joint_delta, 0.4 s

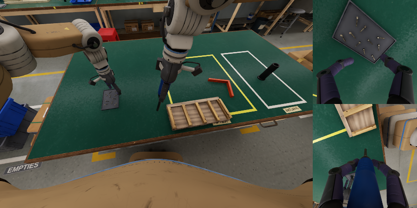R joints 125 3 -100 97 -68 31 20, 345 -21 208, -2 15 -99, -98 17 5, 25, tips 0 -20 146, 0 22 146. L joints 99 17 -112 62 -74 14 4, 498 246 40, 1 0 -100, 66 75 1, 65, tips 0 47 146, 0 -34 135. Torso joints 421. Base. Head 0 57. Camera 101 1 516, 54 0 -84, 0 -100 0

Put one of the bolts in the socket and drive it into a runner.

R458486499507526451522486t500527488i500460477 L494501506501502490521468t500482484i500519496 B500500500
